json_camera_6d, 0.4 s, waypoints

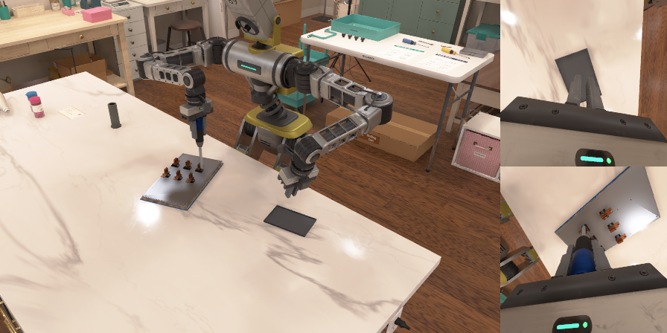R -185 -119 1554, 2 85 52, -71 38 -60, 31. L 129 83 1361, -15 62 77, 89 -26 39, 11. Base. Camera 1683, 0 -84 -54
{"right": {"position": [-0.185, -0.119, 1.554], "rotation": [0.706, 0.361, -0.609, -0.708, 0.380, -0.595], "gripper": 0.031}, "left": {"position": [0.129, 0.083, 1.361], "rotation": [-0.439, -0.740, 0.510, 0.885, -0.259, 0.387], "gripper": 0.011}, "base": [0.000, 0.000, 0.000]}

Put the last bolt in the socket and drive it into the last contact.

{"right": {"position": [-0.185, -0.121, 1.552], "rotation": [0.707, 0.362, -0.608, -0.707, 0.385, -0.593], "gripper": 0.000}, "left": {"position": [0.129, 0.083, 1.361], "rotation": [-0.439, -0.740, 0.510, 0.885, -0.258, 0.387], "gripper": 0.011}, "base": [0.000, 0.000, 0.000]}
